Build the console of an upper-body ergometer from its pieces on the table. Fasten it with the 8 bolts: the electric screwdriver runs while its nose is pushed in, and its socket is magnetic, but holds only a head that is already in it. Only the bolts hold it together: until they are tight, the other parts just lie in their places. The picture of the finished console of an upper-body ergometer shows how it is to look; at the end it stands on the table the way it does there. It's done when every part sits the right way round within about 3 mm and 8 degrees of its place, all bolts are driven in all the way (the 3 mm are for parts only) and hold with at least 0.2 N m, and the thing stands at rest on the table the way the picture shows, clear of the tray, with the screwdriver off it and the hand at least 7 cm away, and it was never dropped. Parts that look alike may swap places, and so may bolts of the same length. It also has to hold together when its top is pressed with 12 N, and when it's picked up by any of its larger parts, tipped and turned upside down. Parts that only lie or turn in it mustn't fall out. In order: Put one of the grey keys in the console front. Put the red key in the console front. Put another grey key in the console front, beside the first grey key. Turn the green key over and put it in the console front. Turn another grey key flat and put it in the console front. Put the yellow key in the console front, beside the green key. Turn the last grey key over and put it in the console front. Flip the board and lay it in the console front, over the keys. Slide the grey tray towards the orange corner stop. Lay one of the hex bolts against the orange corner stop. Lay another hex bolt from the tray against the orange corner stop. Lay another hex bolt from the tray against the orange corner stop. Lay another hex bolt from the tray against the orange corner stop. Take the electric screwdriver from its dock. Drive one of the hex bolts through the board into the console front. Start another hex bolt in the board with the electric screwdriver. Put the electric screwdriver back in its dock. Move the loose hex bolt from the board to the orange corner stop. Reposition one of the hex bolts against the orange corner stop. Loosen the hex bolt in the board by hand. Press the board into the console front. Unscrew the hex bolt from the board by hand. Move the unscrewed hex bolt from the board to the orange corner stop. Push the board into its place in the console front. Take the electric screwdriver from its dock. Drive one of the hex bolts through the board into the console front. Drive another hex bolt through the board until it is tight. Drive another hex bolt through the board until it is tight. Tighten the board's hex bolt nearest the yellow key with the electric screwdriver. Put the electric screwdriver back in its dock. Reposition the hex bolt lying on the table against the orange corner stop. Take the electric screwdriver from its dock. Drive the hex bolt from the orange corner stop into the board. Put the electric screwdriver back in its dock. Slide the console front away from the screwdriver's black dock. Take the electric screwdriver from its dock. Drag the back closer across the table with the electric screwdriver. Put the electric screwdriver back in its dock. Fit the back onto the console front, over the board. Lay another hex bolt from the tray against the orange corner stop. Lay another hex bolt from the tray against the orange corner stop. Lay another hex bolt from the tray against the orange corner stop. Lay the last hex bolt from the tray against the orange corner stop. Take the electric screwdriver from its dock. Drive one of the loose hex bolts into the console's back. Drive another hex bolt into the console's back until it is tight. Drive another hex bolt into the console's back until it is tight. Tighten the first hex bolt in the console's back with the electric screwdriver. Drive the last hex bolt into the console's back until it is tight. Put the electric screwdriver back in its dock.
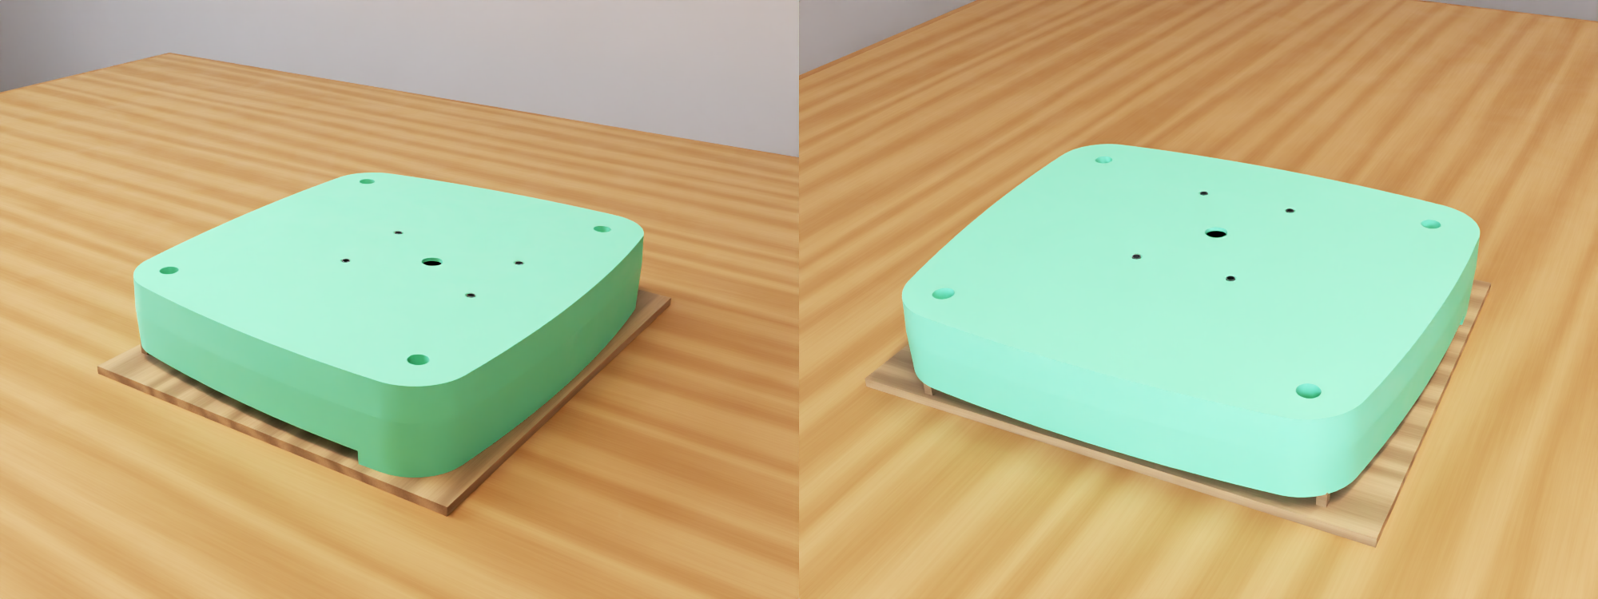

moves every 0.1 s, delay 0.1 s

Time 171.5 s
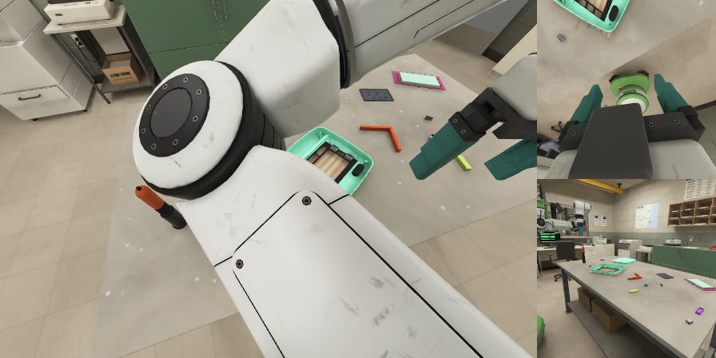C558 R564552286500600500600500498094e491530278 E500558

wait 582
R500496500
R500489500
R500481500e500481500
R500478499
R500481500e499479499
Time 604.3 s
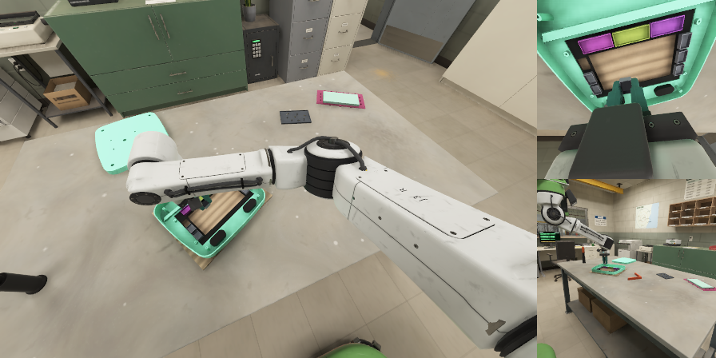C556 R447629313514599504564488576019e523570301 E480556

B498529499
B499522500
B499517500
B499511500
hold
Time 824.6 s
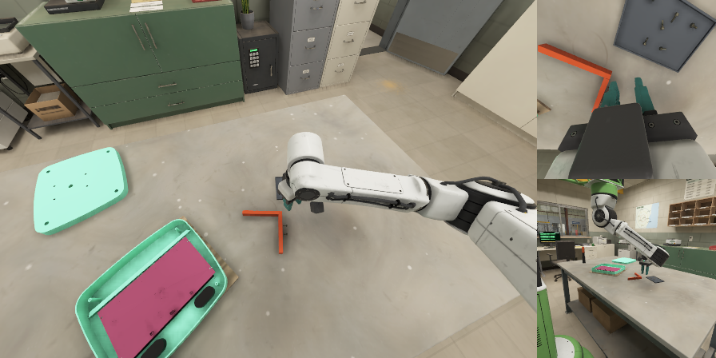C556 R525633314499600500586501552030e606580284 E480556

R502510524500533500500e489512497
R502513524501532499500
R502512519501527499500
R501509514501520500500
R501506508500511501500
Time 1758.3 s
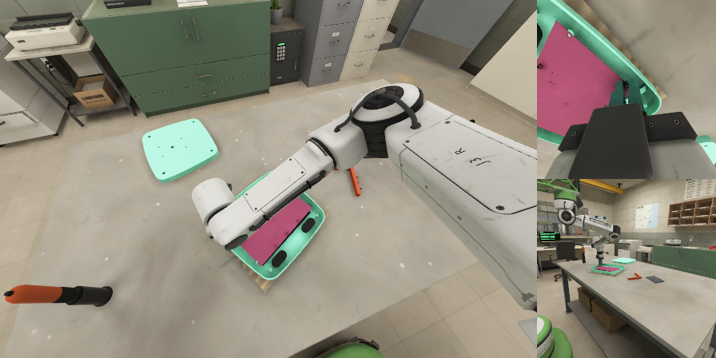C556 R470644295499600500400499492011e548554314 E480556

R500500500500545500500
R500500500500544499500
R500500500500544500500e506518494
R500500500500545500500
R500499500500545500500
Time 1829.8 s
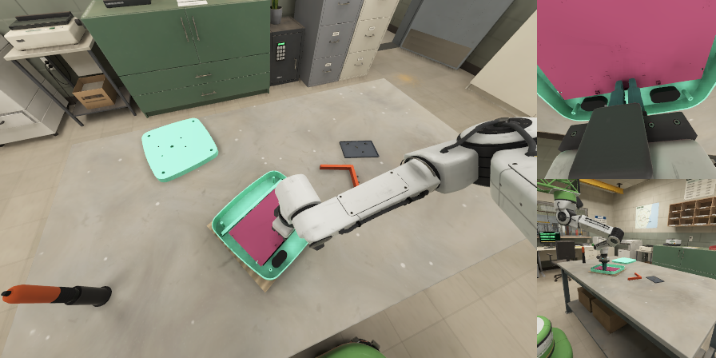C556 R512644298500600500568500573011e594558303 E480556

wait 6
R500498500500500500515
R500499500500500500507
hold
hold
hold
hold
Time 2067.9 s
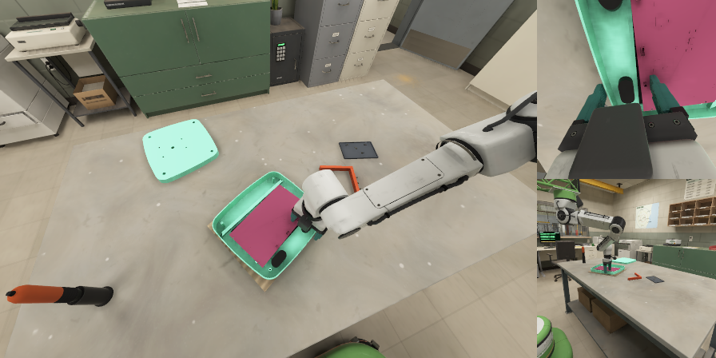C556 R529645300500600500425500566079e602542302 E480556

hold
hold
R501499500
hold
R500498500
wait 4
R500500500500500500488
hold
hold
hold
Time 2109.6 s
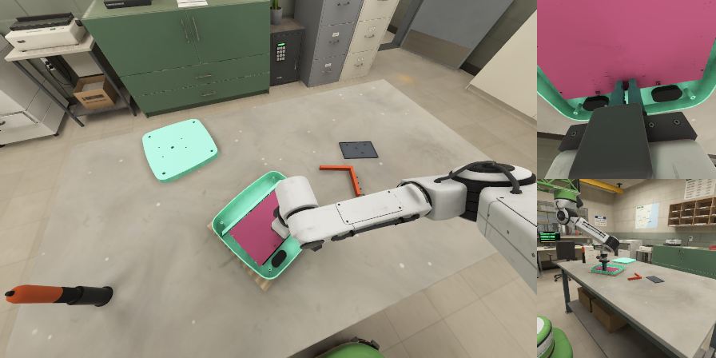C556 R513645296499600500569501573011e598573292 E480556

hold
hold
hold
hold
hold
hold
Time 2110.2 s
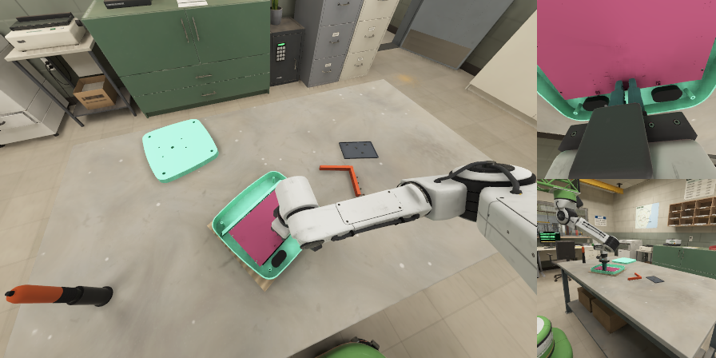C556 R513645296499600500569501573011e598573292 E480556

hold
hold
hold
hold
hold
hold
hold
hold
hold
hold
hold
hold
hold
hold
hold
hold
hold
hold
hold
hold
hold
hold
hold
hold
hold
hold
hold
hold
hold
hold
hold
hold
hold
hold
hold
hold
hold
hold
hold
hold
hold
R500499500500501500500
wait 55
R500500500500500500514
R500500500500500500507
hold
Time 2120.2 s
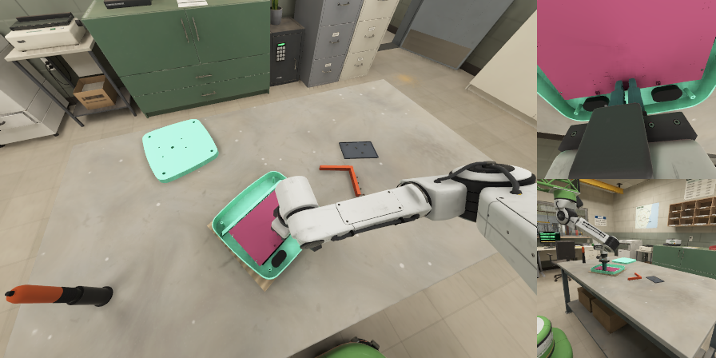C556 R513645296500600500569501572011e598573292 E480556

hold
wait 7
R500499500
R500494500
R500488500
R500484500
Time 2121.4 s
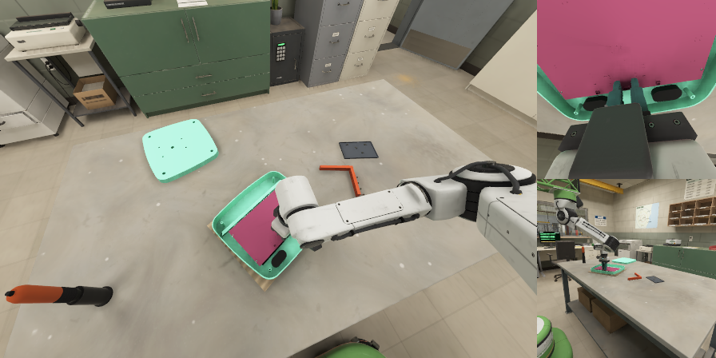C556 R513643296499600500569501572018e598572292 E480556

R501483499
R500483499
R500485499
R500491500
hold
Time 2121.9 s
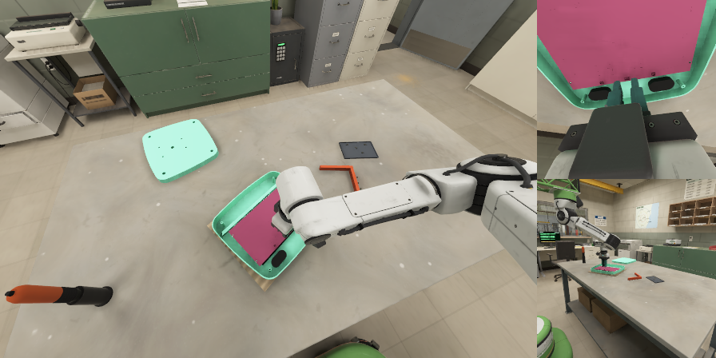C556 R513636296500600500569501572018e599570294 E480556

R500499500
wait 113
R500501500500500500505
R500506500
R500512500
R500515500
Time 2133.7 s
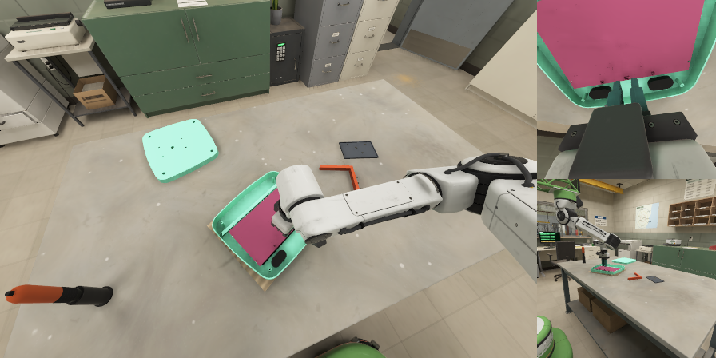C556 R513637296500600500569501572019e598571293 E480556

R500514500500500500497
R500512500
R500510500
R501506500
R501502500
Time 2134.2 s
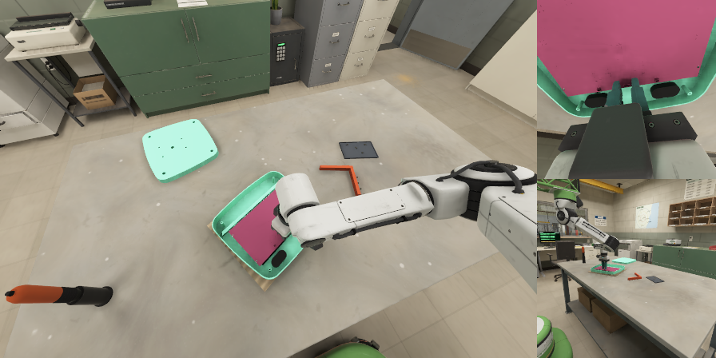C556 R513643296500600499569501572020e598573292 E480556

R500500500
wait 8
R500501500
R500503500
R500504500
R500504499
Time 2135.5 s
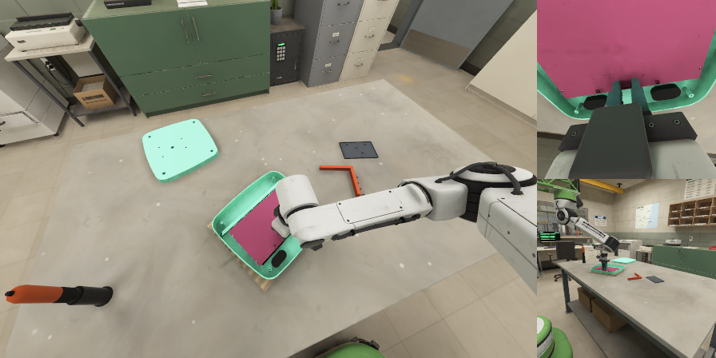C556 R513644296500600500569501572020e598574292 E480556

R500504499
R500500500
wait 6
R500500499500500500480
hold
hold
hold
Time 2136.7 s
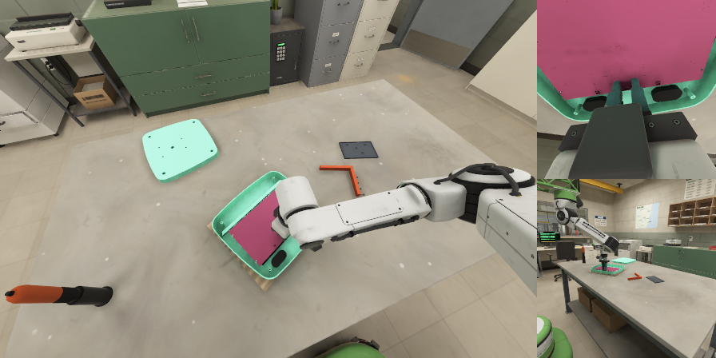C556 R513645296500600500569500572016e598574291 E480556

hold
hold
hold
hold
hold
hold
hold
hold
hold
R501499500
hold
R500499500500499500500
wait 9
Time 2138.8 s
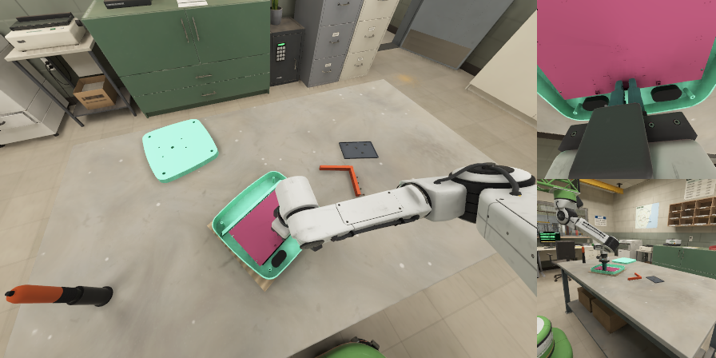C556 R513645295500600500569500573011e598574292 E480556

hold
hold
hold
hold
hold
hold
hold
hold
hold
hold
hold
hold
hold
hold
hold
hold
hold
hold
hold
hold
hold
hold
hold
hold
hold
hold
hold
hold
hold
hold
hold
hold
hold
hold
hold
hold
hold
hold
hold
hold
hold
hold
hold
hold
hold
hold
hold
R500499499
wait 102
R500499499500500500515
R500499499500500500507
hold
R500500500
hold
hold
hold
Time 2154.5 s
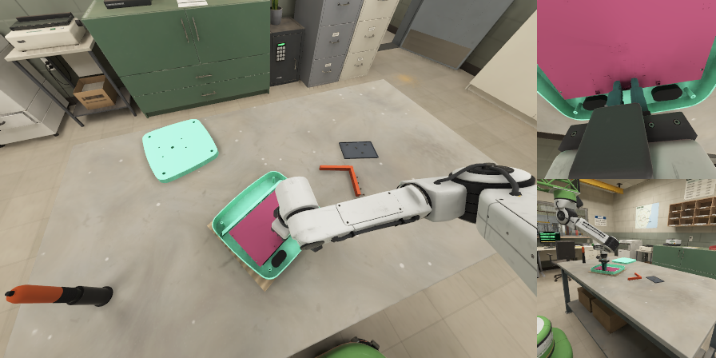C556 R513645295500600500569500573018e598574291 E480556

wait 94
R500499500
hold
R500499499
hold
hold
hold
hold
hold
hold
hold
hold
R500499500500500500482
hold
hold
hold
R500500500
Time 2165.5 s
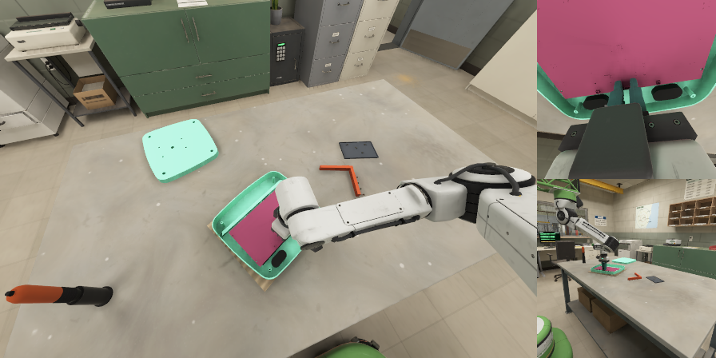C556 R513644295500600500569500573011e598574292 E480556

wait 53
R500500501
hold
hold
hold
hold
hold
hold
hold
hold
hold
hold
hold
hold
hold
hold
hold
hold
hold
hold
hold
hold
hold
hold
hold
hold
hold
hold
hold
hold
hold
hold
hold
hold
hold
hold
hold
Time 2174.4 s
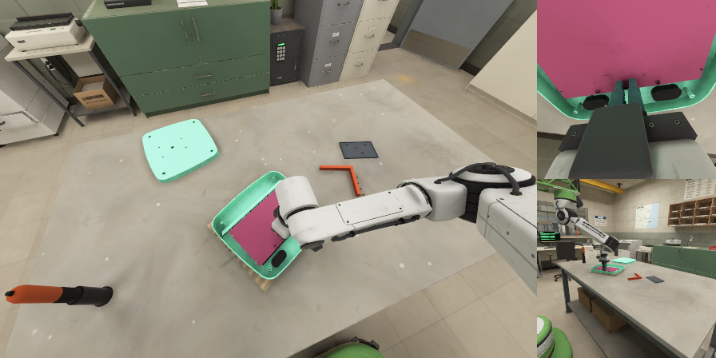C556 R513644295500600500569500573011e598574292 E480556

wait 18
R500500500500500500514
R500500500500500500505
hold
hold
hold
hold
hold
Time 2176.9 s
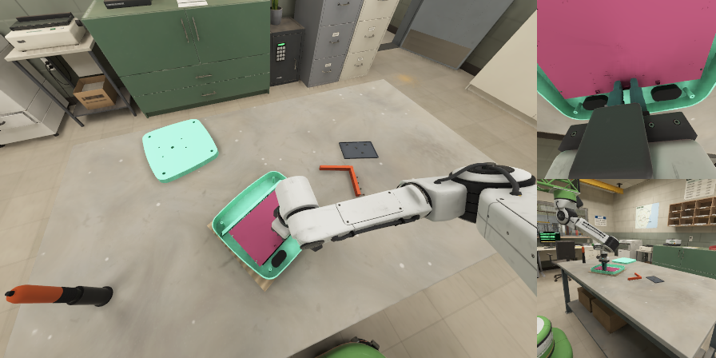C556 R513645295500600500569500573016e598574292 E480556

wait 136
R500499500
R500490500
R500477500500499500540
R497465500500498500540
R492457500500496500540
R485454499500492500540
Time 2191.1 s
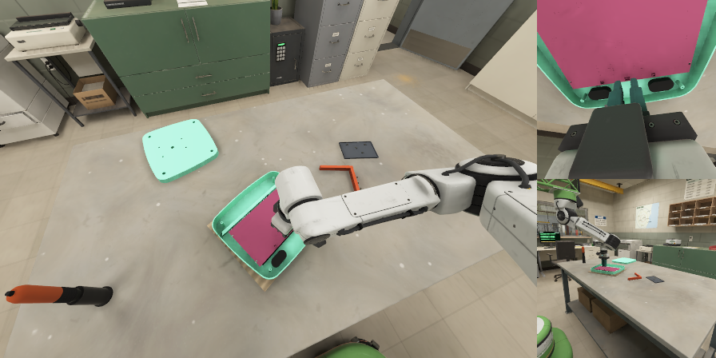C556 R511631295500600500566500575016e597569295 E480556

R480455497500489500540e479475524
R477455496500488500534
R477454496500487499500
R476454497499487500500
R476455497499487500500
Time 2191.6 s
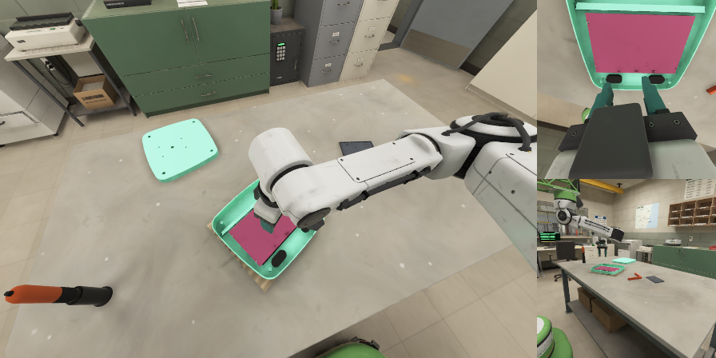C556 R499608296500600500549500587060e584555308 E480556

R476456496500487500500e471469517
R474456495500486500500e469453518
R468462494500483500500e463453516
R461470493500480500500
R456481491499476500500
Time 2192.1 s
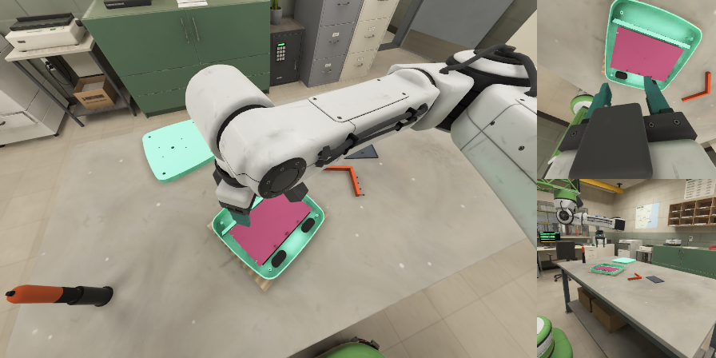C556 R487589291500600500525500597060e572539314 E480556

R454491490499473500500
R452497490500472500500e449495501
R452499490500472501500
R451499491500472501500
R450499492500472501500
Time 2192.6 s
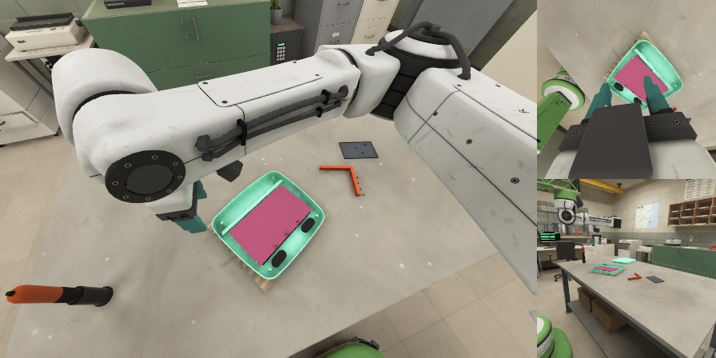C556 R460585286500600499472501596060e540534315 E480556

R449499492501472501500e451494490
R450498491501472501500
R449498491500472500500
R449498492500472500500e453495481
R451501493500473501500
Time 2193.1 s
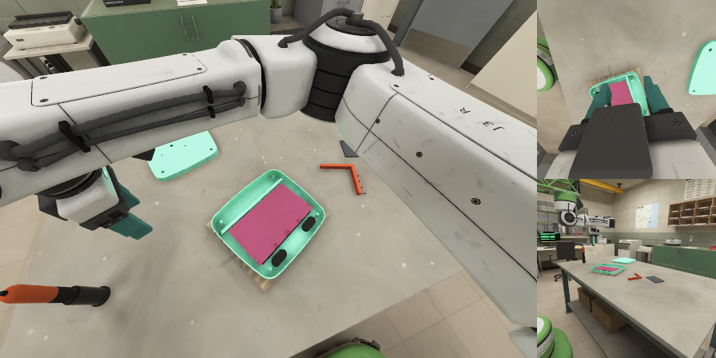C556 R435582284501600499433501574060e519530311 E480556

R454501493501474501500
R462500494501478501500e467496480
R472500495500484501500
R485499498500492501500
hold
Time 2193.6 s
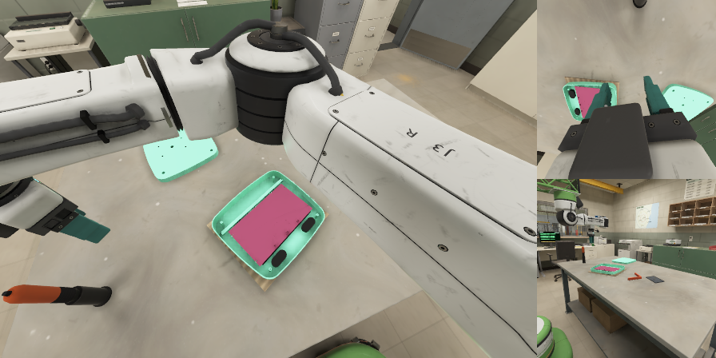C556 R415583281500600499410500544060e500529301 E480556

hold
hold
R500500500
B500501500
B498506500
B495515500
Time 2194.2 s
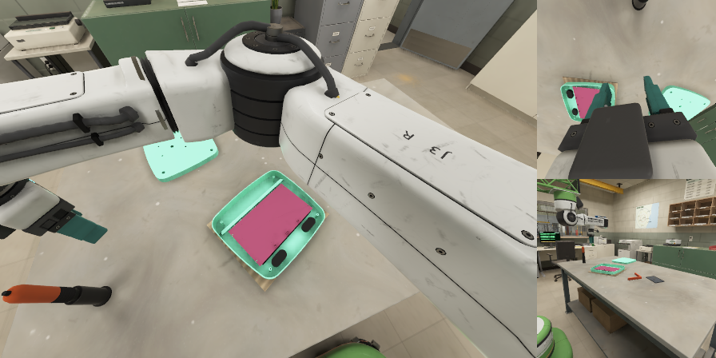C556 R415583281500600500410500543060e499530300 E480556

B492524500
B489532499
B487537499
B486541500
B486542500
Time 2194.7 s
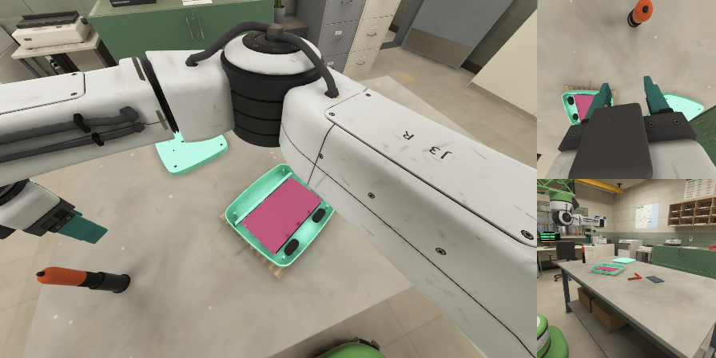C556 R414582275500600500410500543060e496528293 E480556

B487540500
B488537500
B490531500
B492523500
B495514500
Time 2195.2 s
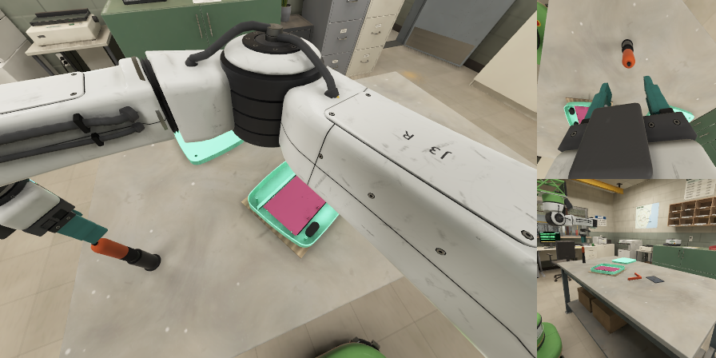C556 R413585278500600500409500542060e496531298 E480556

hold
hold
hold
hold
hold
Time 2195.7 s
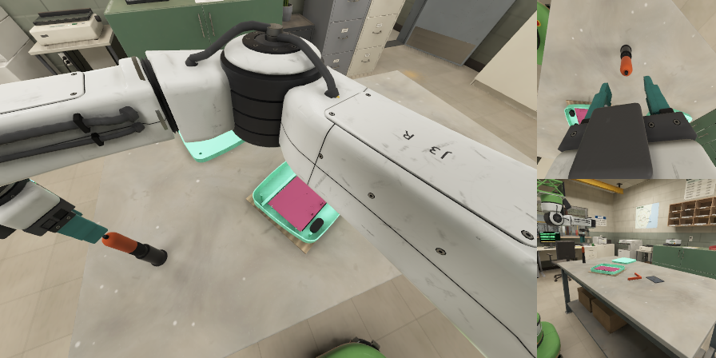C556 R416582278500600500410500543060e500529297 E480556

hold
hold
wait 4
R500501500
R500507500
R500512500
